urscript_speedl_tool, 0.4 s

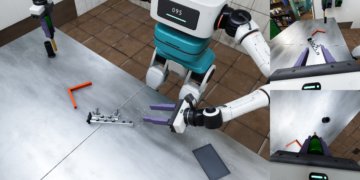R -431 726 1002, 0 100 0, 25 0 97, 36. L 66 790 547, -79 46 40, 45 0 89, 56. Base. Camera 1723, 1 76 65, 100 -1 0

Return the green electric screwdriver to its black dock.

speedl(in_tool([0.177, 0.124, 0.006, 0.02, 0.01, 0.05]), a=5) # right
rq_move(255) # right
speedl(in_tool([0.000, 0.000, 0.000, 0.00, 0.00, 0.00]), a=5) # left
rq_move(143) # left
set_base([0.000, 0.000, 0.000])
